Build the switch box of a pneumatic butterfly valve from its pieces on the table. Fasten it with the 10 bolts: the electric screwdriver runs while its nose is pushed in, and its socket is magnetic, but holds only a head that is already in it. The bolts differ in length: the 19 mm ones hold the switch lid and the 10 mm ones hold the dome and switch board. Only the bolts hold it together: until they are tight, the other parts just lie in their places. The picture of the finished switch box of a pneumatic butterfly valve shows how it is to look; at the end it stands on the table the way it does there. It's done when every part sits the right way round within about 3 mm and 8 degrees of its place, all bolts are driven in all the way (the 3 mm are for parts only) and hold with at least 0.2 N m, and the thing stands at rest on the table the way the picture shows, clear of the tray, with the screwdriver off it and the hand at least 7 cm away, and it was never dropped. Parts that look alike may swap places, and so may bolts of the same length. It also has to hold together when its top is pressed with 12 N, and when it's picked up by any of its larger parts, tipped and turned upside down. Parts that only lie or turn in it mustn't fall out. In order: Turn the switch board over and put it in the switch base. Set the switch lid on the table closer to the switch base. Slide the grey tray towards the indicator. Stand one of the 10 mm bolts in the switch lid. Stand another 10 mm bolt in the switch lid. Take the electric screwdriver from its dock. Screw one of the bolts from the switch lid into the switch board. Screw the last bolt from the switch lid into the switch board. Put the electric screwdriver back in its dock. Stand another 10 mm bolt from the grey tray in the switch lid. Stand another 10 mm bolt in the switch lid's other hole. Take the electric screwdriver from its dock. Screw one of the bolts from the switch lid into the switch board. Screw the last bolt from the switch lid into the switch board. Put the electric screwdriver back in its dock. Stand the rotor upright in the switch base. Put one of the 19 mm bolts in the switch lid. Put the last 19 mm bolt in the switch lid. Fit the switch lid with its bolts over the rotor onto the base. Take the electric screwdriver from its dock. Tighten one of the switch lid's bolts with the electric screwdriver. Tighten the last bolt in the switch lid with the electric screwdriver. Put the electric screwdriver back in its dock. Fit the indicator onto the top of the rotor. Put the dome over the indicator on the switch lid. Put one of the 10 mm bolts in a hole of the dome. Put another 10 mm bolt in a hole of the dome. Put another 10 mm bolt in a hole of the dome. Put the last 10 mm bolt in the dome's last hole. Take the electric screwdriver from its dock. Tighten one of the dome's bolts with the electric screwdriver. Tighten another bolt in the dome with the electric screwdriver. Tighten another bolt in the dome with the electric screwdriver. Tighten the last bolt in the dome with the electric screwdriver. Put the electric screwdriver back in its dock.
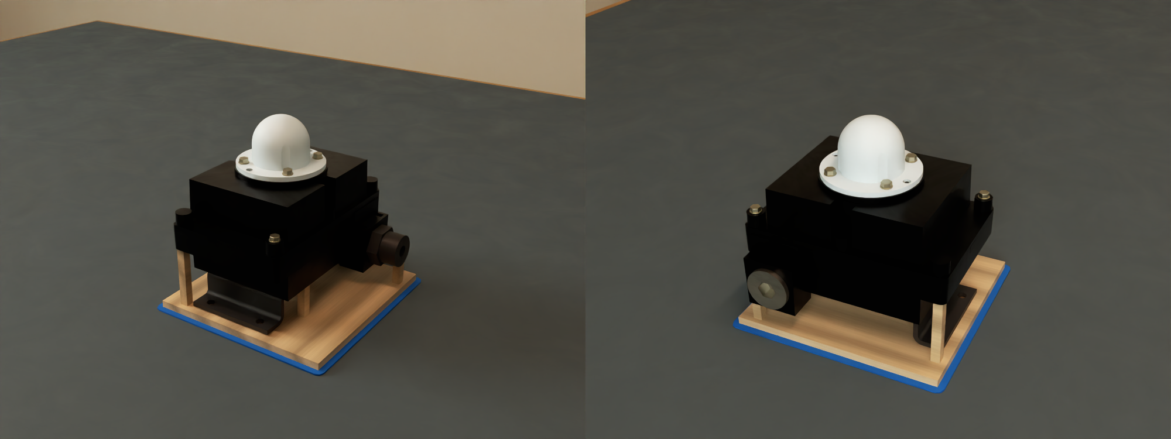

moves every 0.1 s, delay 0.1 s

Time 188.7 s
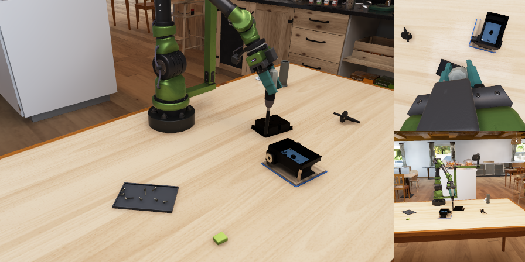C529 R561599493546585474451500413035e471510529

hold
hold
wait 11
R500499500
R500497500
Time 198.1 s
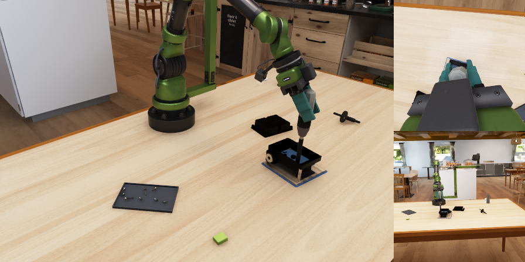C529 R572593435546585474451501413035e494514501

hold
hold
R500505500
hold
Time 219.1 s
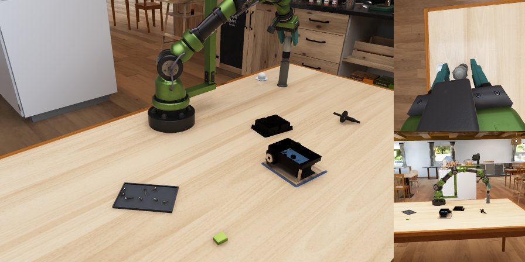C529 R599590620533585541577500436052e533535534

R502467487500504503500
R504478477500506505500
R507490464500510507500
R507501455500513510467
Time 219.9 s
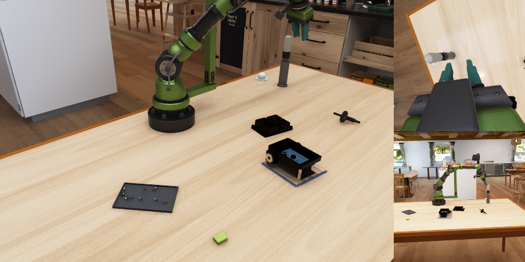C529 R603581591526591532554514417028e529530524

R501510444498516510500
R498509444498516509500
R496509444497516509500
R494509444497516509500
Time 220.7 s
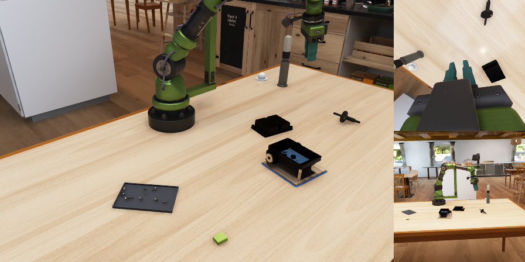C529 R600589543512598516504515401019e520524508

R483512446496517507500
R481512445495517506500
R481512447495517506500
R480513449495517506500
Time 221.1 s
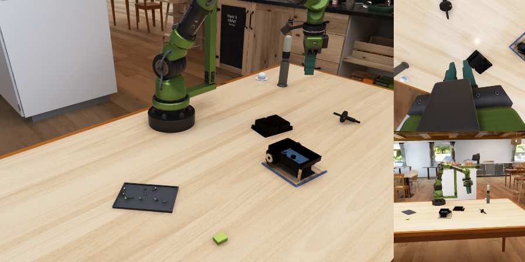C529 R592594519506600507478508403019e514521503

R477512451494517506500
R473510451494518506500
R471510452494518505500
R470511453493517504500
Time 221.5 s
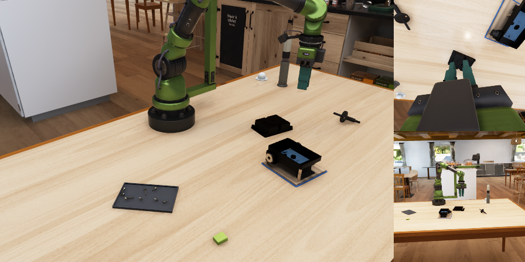C529 R582599497498600498453498412019e509519501

R468511455493517504500
R466511457493518504500
R466511459492518504500
R466510460492517503500
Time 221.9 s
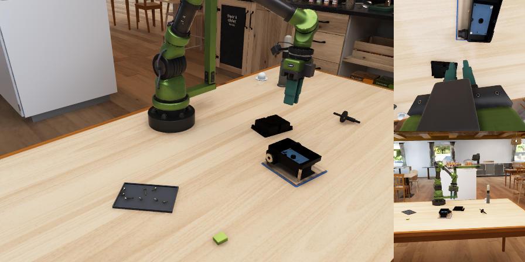C529 R568604478491599490432486428019e504517500

R465511460492517503500
R463512462492518502500e491498495
R463511463491517502500
R463510464491517502500
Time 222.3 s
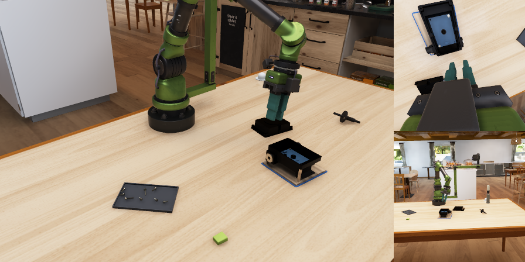C529 R553609461484597481416477450019e500516499

R462511466490517501500
R461512468490517500500
R460512471490516500500
R460511473490516500500
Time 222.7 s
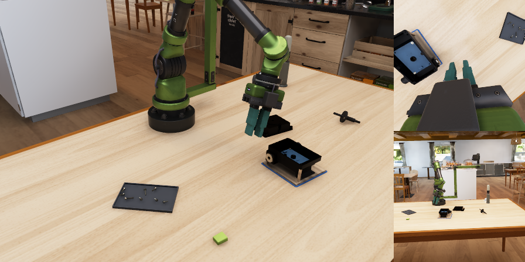C529 R536614446477593472407471476019e497515498

R460511474489516500500
R460511475489516500500
R458511478489516499500
R457511480488516498500
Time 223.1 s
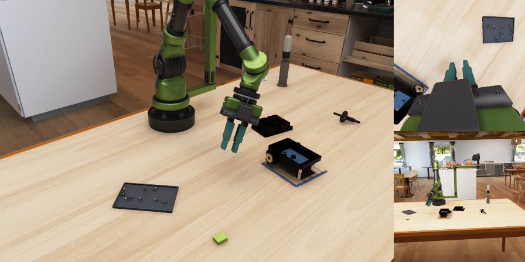C529 R519619435470589464405470504019e495516497

R457512483488515498500
R458512485488515498500
R458512486488515498500
R457511486487515497500e499504490
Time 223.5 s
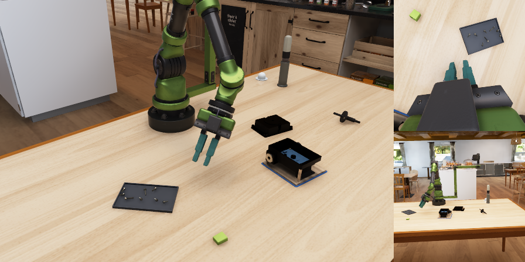C529 R500624428464583457408476530019e495516495

R457511488487515497500
R459512491487514497500
R463513492487513496500
R467514493488512496500
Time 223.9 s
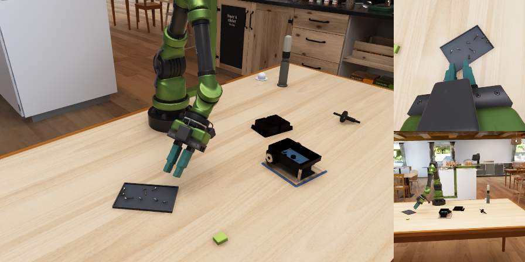C529 R482629423458576450416488552019e495518490

R474513495490509497500
R482511496492506498500
R491509498496504499500
R497506499498502499500
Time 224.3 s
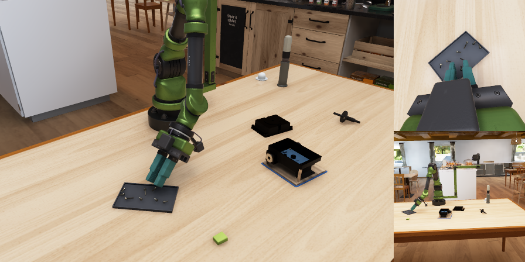C529 R472635421455571446422499563019e497522483

R500503499
hold
hold
hold
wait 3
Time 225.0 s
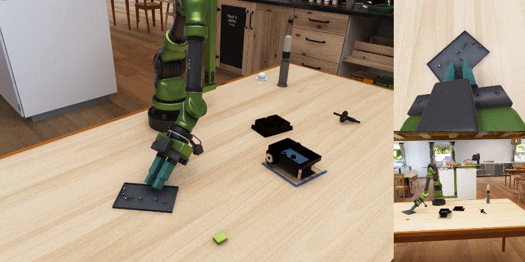C529 R472636420455571445423500564019e498523481

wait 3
R500500500500500500494
R500501501
R500502501
R500504500500500500504
R500504500
R500503500
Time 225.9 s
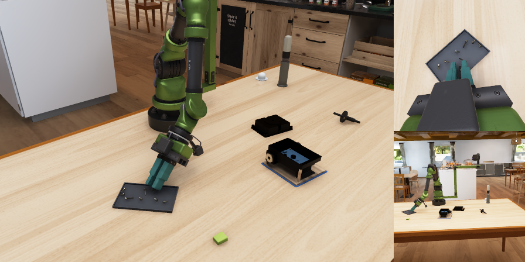C529 R472637420455571445423500564013e498524481

R500502500
R500501500
hold
R500501500500500500495
hold
R500501500500500500495
hold
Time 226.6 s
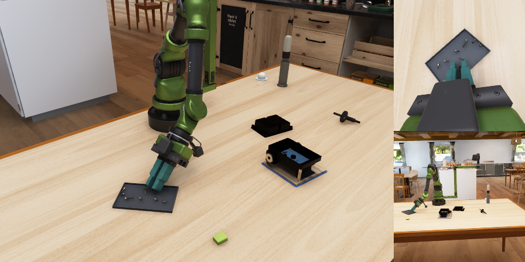C529 R472638421455571445423500564012e498525480

R501501499500500500497
hold
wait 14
R500499500
R500496500
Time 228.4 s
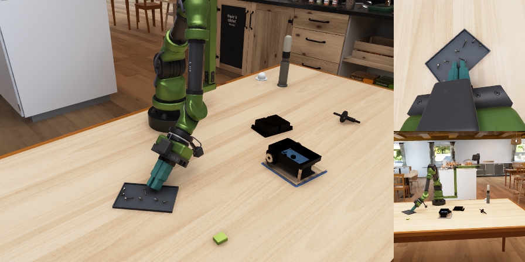C529 R472638421455571446423500564006e499525480

R502492501501500499500
R508488503503499498500
R516486506505499497500
R526488509508499496500
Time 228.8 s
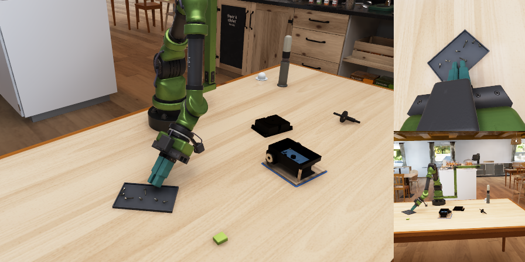C529 R474635421456572447423500563006e497522484

R537491513512499493500
R545494518515499491500
R549497523516499490500
R551499526517498490500
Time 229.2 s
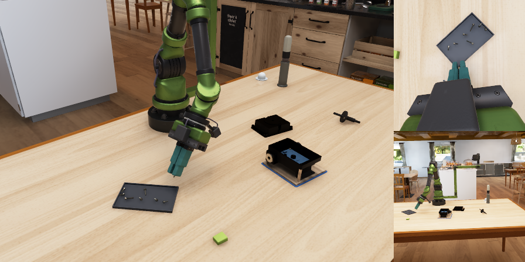C529 R488630427464584459422497562006e494517491

R550500529517498490500
R549500532517498489500
R547500534517498489500
R546501535517498489500
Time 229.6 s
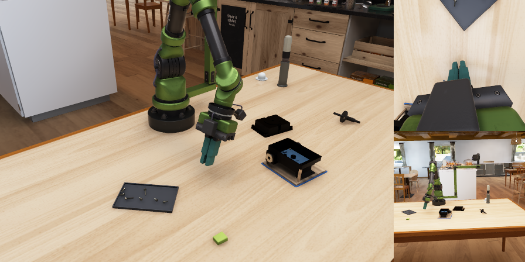C529 R510630439478595480419494559006e492516492

R545501536516498489500e498503492
R542501539516498489500
R539502542516499489500
R537503543516499489500
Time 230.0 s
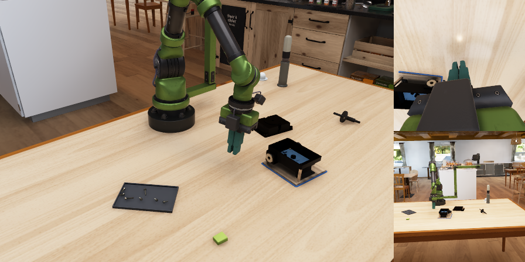C529 R529630455494600502416494554006e491517490

R536503542516498489500
R534503542516498488500
R532504543516498488500e499510481
R529506542516499489500
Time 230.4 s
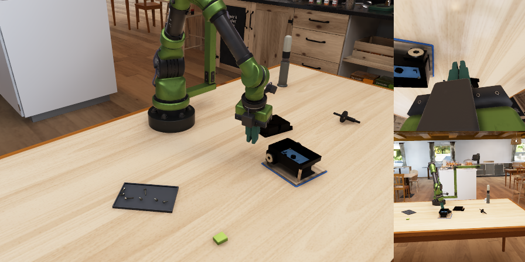C529 R544631473510596525414495551006e492519486

R524507538514499490500
R518508532511499491500
R512509523508499494500
R507509513505500497500
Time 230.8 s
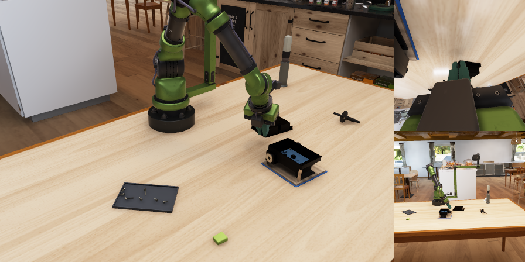C529 R555633490522587544412498548006e493525478

R503507506502500498500
R500504503
hold
hold
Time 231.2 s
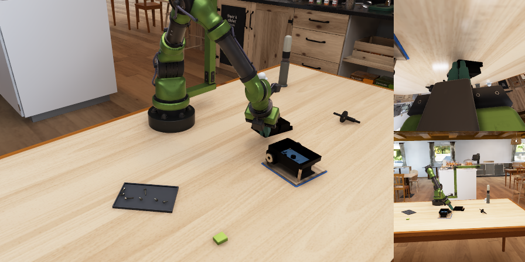C529 R556636493525584548412499548006e494528474

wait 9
R500501499
R499501499
R499502500
hold
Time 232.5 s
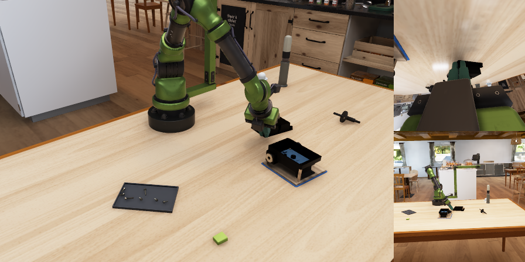C529 R556637493525584548412499548006e494528474

R500502500
R500502500
hold
R499502500
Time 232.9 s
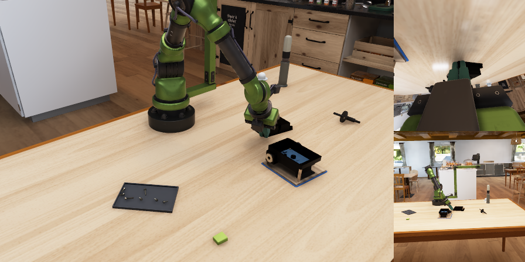C529 R556637493525584548412499548006e494528473

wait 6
R500500500500500500506
hold
hold
hold
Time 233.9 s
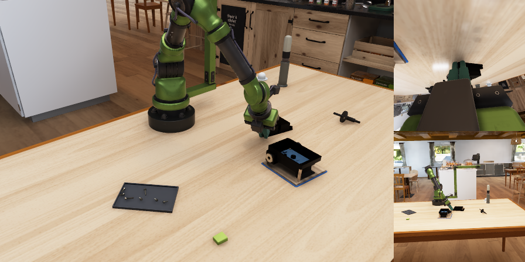C529 R556638493525584548412499548006e494528473

hold
hold
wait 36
R500498500
R500496500
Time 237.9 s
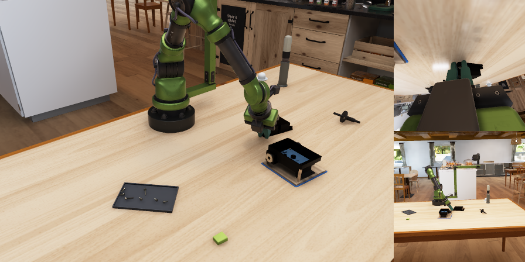C529 R556638493525584548412499548012e494528473

R500492498
R499488495
R495486487501502499500
R491486477501504499507
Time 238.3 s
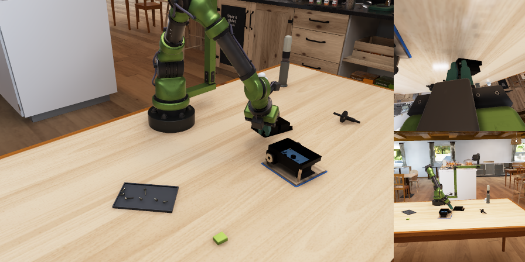C529 R556634492525584548412499548012e492526475

R487488466501505498500
R482492458502506497500e476503492
R478494454503507497500
R476494453502507497500
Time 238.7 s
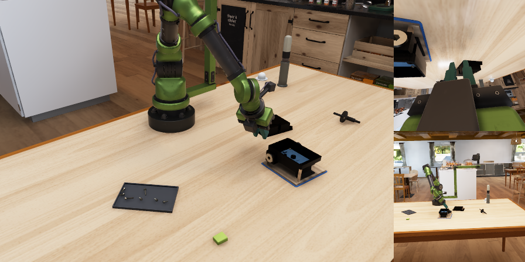C529 R549629476533582548417501555019e484525474

R475496453502507497500
R473499454503507497500
R471500456503507497500e477513487
R469500456502506497500
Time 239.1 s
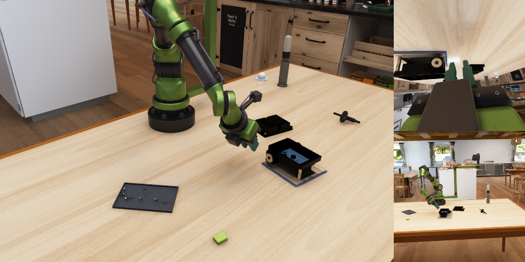C529 R538628456541578547423502564019e475529469

R466500458502506497500e486511490
R464501461503506497500e495509492
R462502463503506497500e496510491
R460503464503506497500e494513489
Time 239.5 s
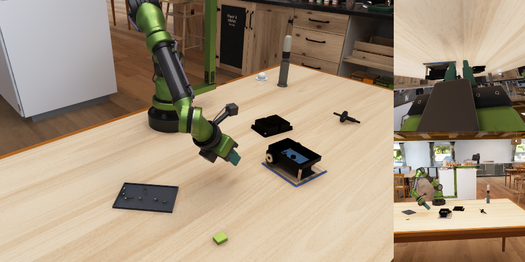C529 R523628438549574546429503571019e469534465

R459503465503506497500e493516488
R458504467503506498500e493519486
R457505469503506498500e492521486
R456506472503506497500e493524485
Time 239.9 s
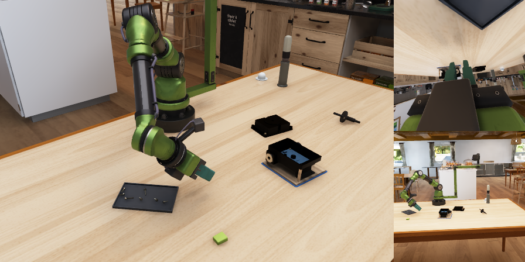C529 R505629423556570545436502577019e466541459

R457507475503505497500e495526485
R460508477503504497500e493529485
R468509482502504498500e493527488
R477510489502503499500
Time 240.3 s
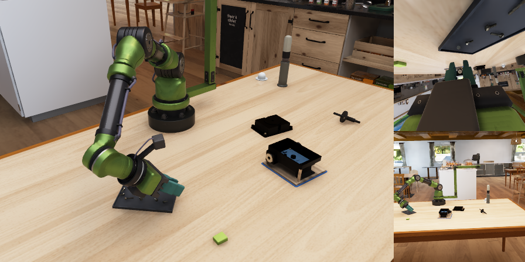C529 R487632412562565544442501581019e463552453

R488508494
R495506498
R499503500
hold
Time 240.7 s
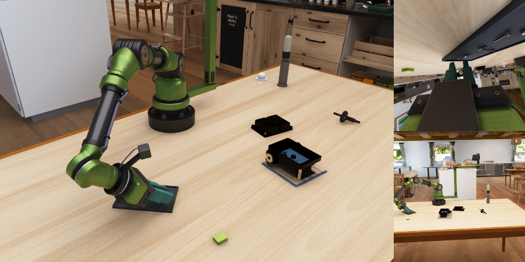C529 R483635410563564544443500582019e460558450

hold
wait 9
R500501500500500500494
R500502500500499500500
R500503500
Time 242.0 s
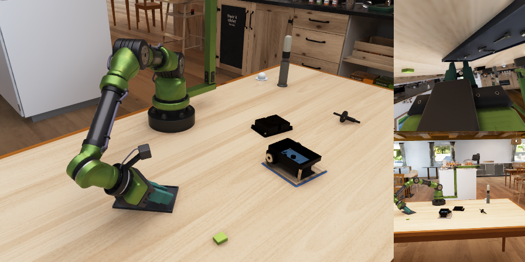C529 R483636410563564543443500582019e460558450

R500503500500498500504
R500503500
R500503501
hold
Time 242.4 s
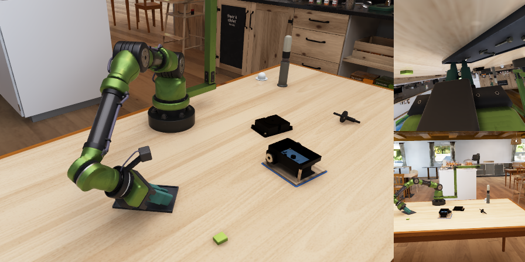C529 R483637410562564545441500581013e460560450

R500501500
R500501500
R500501500500500500495
hold
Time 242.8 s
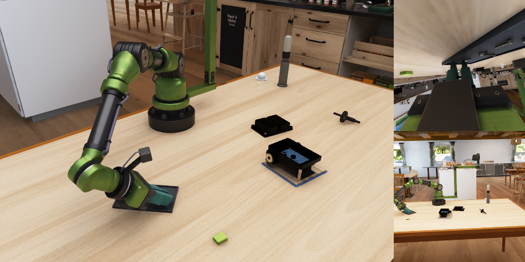C529 R483637410562564545442500581013e460560450

R500500500500500500495
hold
hold
R500500500500500500497
hold
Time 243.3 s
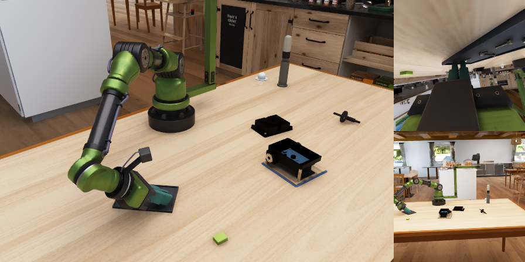C529 R483637410562564545442500581006e460560450

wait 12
R499498500
R500494500
R504488501499500500500
R510483503498499501500
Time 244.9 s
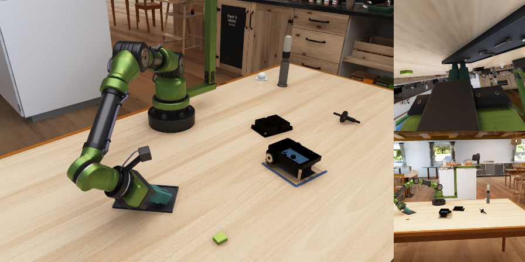C529 R483636410562564545442500581006e460560450

R519480506496499503500
R529479510494499504500
R537481515492498506500
R542483519490498507500
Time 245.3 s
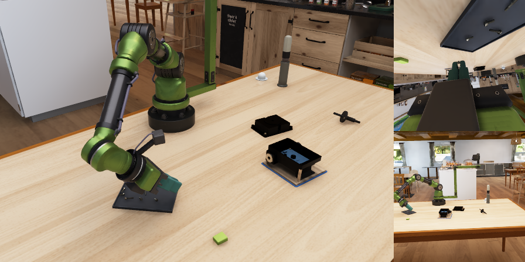C529 R490628413559569541441503580006e466548454

R545485522490498507500
R546488524490498507500
R545491526490497507500
R544493527490497507500
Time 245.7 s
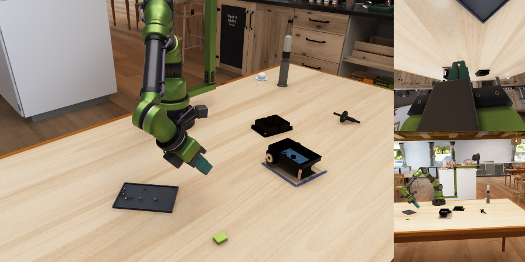C529 R509622422550580532437509578006e479531467

R543493528490497508500
R541493530490497508500
R540494532490497508500
R538495534490497508500
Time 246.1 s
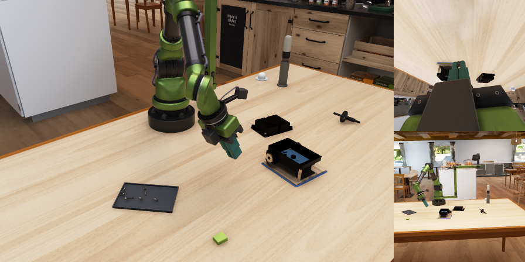C529 R528619435540590521433513573006e488520482

R537497536490497508500
R536499537490497508500
R534500539491497509500
R532500541491497509500
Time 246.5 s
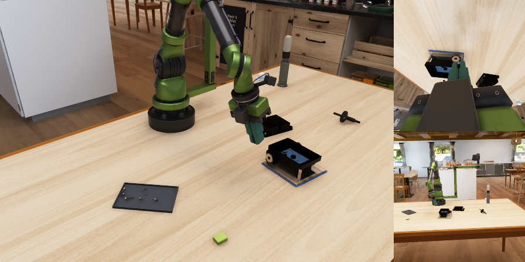C529 R544618450528596508428516567006e493515497

R530501542491497509500
R528502542491497509500
R525503544491497509500
R522503546491497509500
